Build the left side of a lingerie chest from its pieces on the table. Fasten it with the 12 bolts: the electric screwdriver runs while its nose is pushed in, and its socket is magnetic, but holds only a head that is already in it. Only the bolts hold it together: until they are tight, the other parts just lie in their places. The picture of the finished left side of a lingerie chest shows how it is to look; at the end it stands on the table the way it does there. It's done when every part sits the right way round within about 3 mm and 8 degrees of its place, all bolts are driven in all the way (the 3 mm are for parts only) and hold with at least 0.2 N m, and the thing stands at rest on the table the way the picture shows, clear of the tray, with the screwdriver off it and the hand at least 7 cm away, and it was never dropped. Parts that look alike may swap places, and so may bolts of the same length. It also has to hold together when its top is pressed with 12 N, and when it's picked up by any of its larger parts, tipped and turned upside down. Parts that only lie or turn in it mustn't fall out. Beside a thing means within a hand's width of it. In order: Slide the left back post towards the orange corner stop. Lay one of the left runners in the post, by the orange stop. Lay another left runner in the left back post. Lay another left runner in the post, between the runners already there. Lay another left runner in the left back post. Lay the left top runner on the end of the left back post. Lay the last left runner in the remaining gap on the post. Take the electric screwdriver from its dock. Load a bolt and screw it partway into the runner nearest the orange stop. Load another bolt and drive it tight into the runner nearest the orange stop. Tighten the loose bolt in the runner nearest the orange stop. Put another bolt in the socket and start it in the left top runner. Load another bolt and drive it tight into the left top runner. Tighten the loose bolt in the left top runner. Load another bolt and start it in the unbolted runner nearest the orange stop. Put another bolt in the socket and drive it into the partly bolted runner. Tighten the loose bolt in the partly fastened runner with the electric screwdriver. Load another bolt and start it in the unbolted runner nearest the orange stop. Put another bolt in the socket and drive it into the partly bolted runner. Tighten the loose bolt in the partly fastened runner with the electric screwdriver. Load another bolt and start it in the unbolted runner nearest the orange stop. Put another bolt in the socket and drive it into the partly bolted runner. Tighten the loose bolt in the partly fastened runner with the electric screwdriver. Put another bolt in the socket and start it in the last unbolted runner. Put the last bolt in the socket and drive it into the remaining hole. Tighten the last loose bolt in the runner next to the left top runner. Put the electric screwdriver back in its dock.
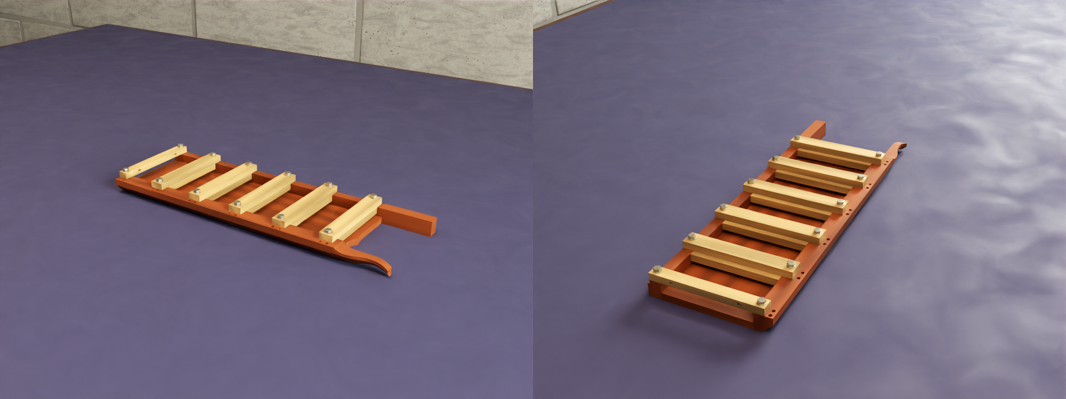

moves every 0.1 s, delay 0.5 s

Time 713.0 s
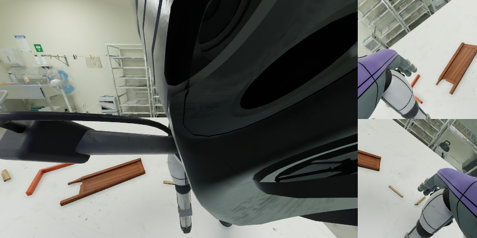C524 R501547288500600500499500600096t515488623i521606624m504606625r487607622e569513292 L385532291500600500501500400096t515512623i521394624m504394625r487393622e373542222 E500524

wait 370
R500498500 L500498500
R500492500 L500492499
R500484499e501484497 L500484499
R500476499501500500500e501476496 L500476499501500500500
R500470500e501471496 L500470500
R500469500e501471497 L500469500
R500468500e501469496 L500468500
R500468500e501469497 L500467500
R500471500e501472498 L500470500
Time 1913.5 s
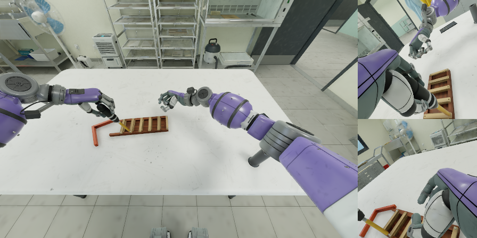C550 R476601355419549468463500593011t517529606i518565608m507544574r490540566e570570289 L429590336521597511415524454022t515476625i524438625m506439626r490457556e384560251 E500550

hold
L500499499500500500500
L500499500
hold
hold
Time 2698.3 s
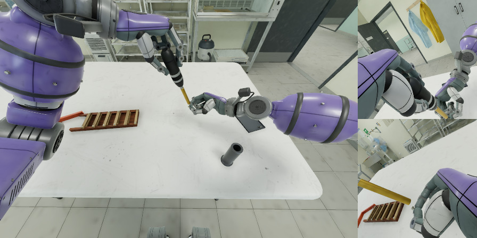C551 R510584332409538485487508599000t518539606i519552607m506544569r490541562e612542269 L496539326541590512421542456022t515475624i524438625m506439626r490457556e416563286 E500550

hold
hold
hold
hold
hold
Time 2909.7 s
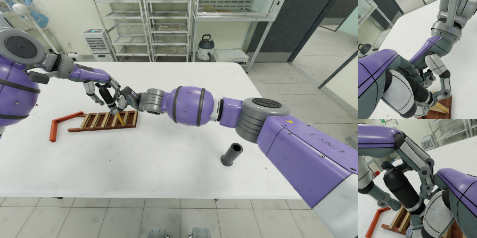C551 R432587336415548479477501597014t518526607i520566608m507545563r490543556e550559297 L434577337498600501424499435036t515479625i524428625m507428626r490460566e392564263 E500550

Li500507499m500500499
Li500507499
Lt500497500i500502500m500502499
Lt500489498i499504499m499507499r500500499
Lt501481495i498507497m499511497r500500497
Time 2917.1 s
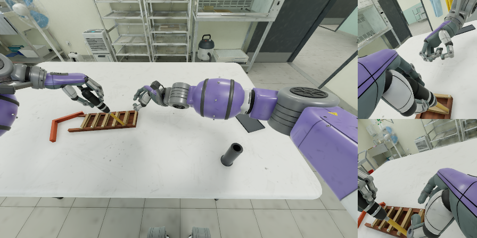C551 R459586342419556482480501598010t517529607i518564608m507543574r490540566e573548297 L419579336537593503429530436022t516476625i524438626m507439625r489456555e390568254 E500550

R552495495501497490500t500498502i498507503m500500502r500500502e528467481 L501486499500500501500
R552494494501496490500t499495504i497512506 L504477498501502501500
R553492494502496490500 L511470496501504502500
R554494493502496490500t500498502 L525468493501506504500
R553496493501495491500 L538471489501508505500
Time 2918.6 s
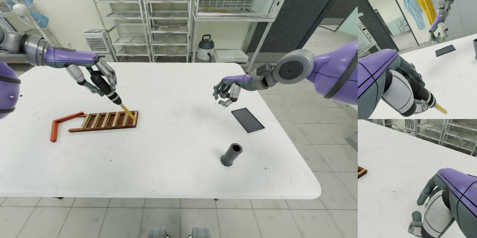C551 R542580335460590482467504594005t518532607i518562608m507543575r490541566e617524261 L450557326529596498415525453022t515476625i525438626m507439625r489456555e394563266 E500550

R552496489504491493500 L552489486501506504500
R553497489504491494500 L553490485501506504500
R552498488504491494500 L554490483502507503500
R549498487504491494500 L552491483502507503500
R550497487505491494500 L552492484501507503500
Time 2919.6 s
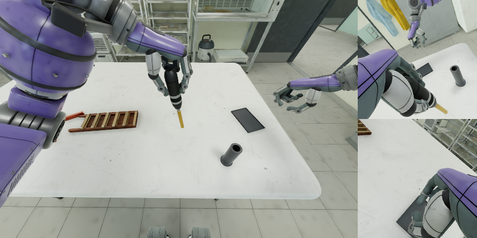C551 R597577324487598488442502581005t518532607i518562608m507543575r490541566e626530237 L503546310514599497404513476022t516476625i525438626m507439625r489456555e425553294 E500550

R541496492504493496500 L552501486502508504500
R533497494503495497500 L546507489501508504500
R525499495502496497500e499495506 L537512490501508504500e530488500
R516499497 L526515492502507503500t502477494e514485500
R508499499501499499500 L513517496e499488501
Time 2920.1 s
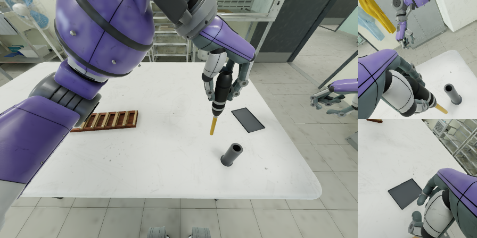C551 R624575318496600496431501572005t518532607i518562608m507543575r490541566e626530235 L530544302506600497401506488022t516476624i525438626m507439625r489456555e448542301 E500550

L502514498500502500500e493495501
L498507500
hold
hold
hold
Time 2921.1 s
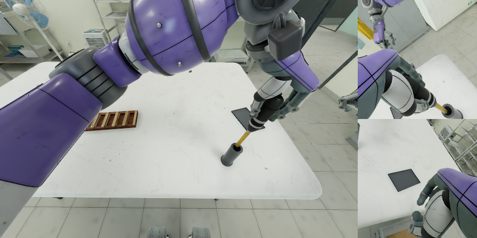C551 R638574316500600500425500567005t518532607i518562608m507543575r490541566e626529238 L549552296498600499400498503022t516476625i525438626m507439625r489456555e459535302 E500550

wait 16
Lt503477493
hold
hold
Li497510496
Lt501477493
hold
hold
hold
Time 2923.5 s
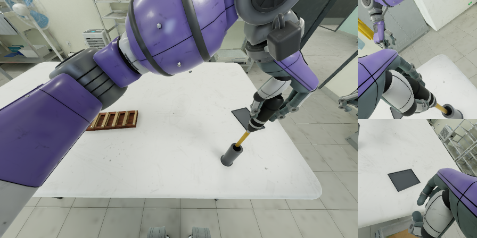C551 R638574316500600500425500567005t518532607i518562608m507543575r490541566e626529238 L549552296498600499400498503022t517476625i525438626m507439625r489456555e459536302 E500550

hold
hold
Li499510497
hold
Lt500477494
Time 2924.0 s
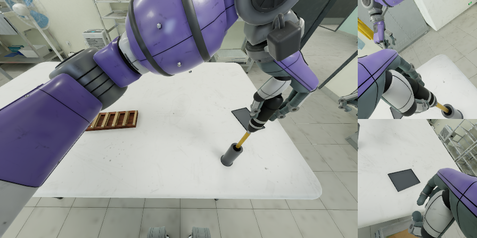C551 R638574316500600500425500567005t518532607i518562608m507543575r490541566e626529238 L549552296498600499400498503022t516476625i524438625m507439625r489456555e459536302 E500550

hold
hold
Lt502477493
hold
hold
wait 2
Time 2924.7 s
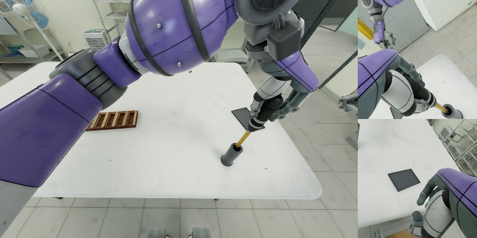C551 R638574316500600500425500567005t518532607i518562608m507543575r490541566e626529238 L549552296498600499400498503022t515476625i524439625m507439625r489456555e459536302 E500550

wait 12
L500499499
L500498497
L500501497499500500500
L500507498
L500514499
L501519500
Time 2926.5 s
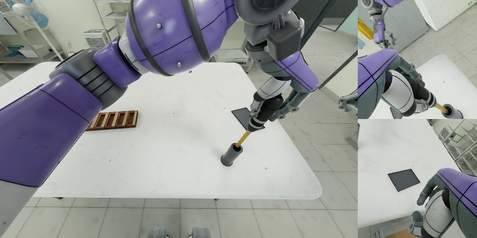C551 R638574316500600500425500567005t518532607i518562608m507543575r490541566e626529238 L549552296498600499400498503022t515476625i524438625m507439625r489456555e459536302 E500550

L501524500
L500527501
L498529501
L498530501
L499527500
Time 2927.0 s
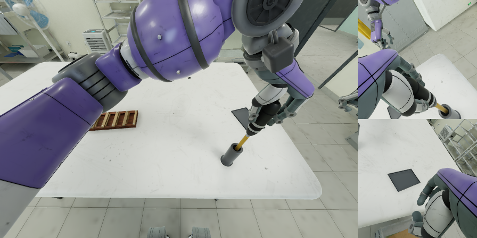C551 R638574316500600500425500567005t518532607i518562608m507543575r490541566e626529238 L549556295499600498400499503022t515476625i524438625m507439625r489456555e459538302 E500550

L499523500
L500517499
L500513499e497505499
L501509499
L501506500t503477494
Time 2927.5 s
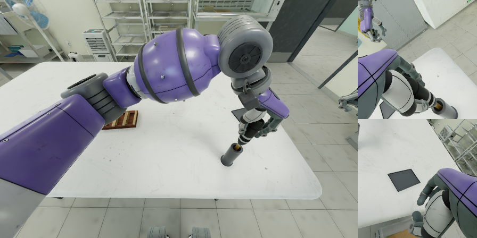C551 R638574316500600500425500567005t518532607i518562608m507543575r490541566e626529238 L549571296498600498400498503022t515476625i524438625m507439625r489456555e456547301 E500550

L501504500
L500503500
Lt502477493
L500500499
Li498509497
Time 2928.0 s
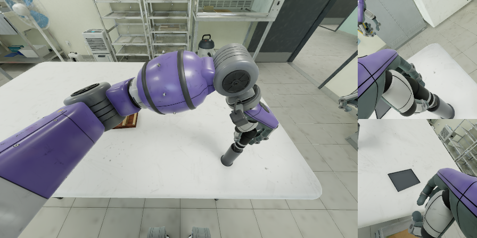C551 R638574316500600500425500567005t518532607i518562608m507543575r490541566e626529238 L549579295498600498400498503022t516476625i524438625m507439625r489456555e455552299 E500550

hold
hold
hold
hold
hold
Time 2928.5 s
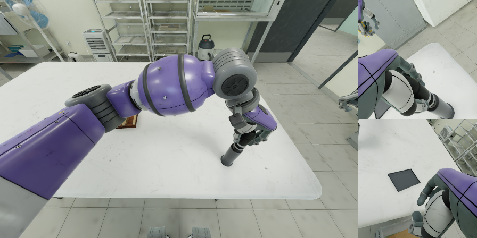C551 R638574316500600500425500567005t518532607i518562608m507543575r490541566e626528238 L549580295498600499400499503022t516476625i524438625m507439625r489456555e455552299 E500550

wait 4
Lt501477493
hold
hold
hold
L500500500t501488498i499505499m499507497
Lt501500500i500500501m500501500
Lt500501500i500499500m500499500
Lt500501500i500498500m500498500
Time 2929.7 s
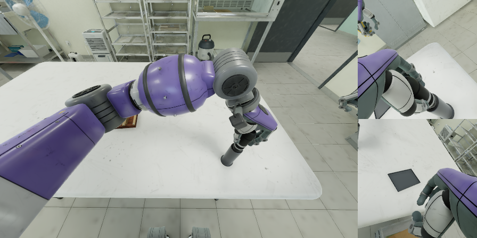C551 R638574316500600500425500567005t518532607i518562608m507543575r490541566e626528238 L549580295498600499400499503022t516476625i524438625m507439625r489456555e455552299 E500550

Lt500501499i500498499m500498499
Lt500502500i500497500m500497500
Lt499507500i500490500m500490500r500502504
Lt499510500i499486500m500485500r500501505
Lt499513500i499483500m500482500r500501505
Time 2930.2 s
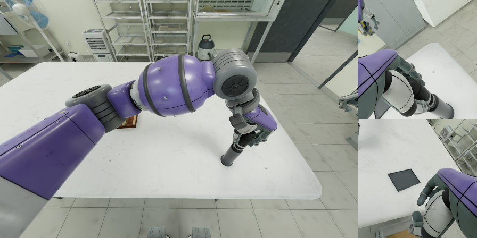C551 R638574316500600500425500567005t518532607i518562608m507543575r490541566e626528238 L549580295498600498400499503026t516478625i525437626m507437626r489456555e455552299 E500550

Lt500508499r501501506
Lt500503500
Lm499498500r500501504
Lr500501502
hold
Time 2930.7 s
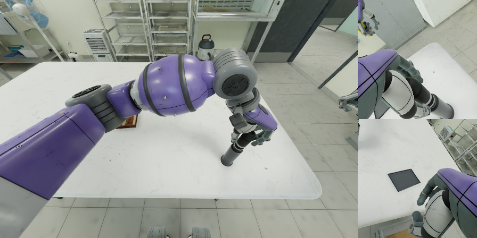C551 R638574316500600500425500567005t518532607i518562608m507543575r490541566e626528238 L549580295498600498400498503050t515488625i524422626m507422625r489458560e455552299 E500550

L500497500
L499493499r500500501
L499484500
L500476501
L501467501
L500460502
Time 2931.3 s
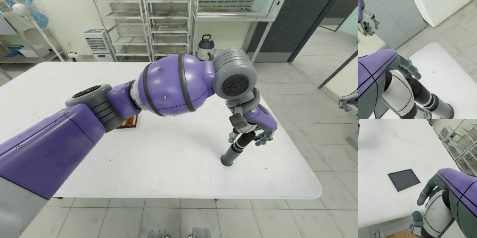C551 R638574316500600500425500567005t518532607i518562608m507543575r490541566e626529238 L549580295498600498400498503060t515491625i524416626m506416625r490460565e455552299 E500550

L499459501
L500464501
L500469500
L501469500
L501474500e503481501
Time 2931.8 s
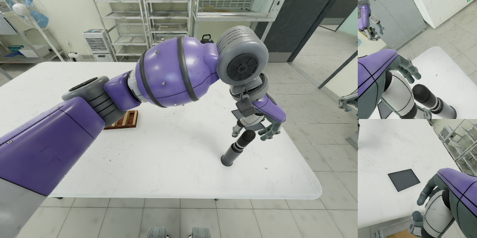C551 R638574316500600500425500567005t518532607i518562608m507543575r490541566e626528238 L549568295498600499400499503060t515491625i524416626m506416625r490460566e457544301 E500550

hold
L500497500
hold
L500500500
hold
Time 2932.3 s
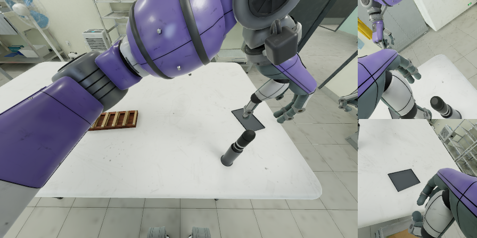C551 R638574316500600500425500567005t518532607i518562608m507543575r490541566e626529238 L549550296499600499400499503060t515491625i524416626m506416625r490460566e460534302 E500550

hold
hold
hold
hold
hold
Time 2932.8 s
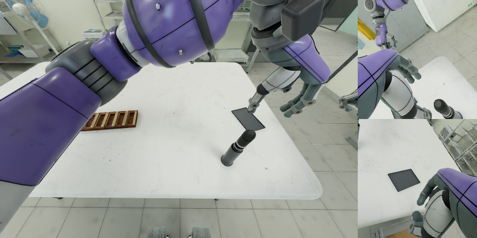C551 R638573316500600500425500567005t518532607i518562608m507543575r490541566e626528238 L549548296498600498400498503060t515491625i524416626m506416625r490460566e460533302 E500550

hold
hold
hold
hold
hold
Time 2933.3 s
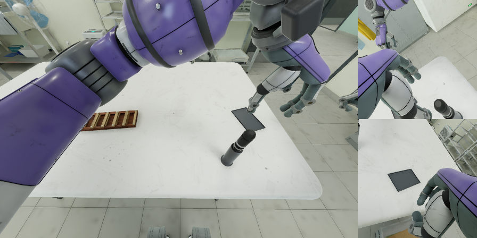C551 R638574316500600500425500567005t518532607i518562608m507543575r490541566e626528238 L549548296498600499400499503060t515491625i524416626m506416625r490460566e460533302 E500550

done
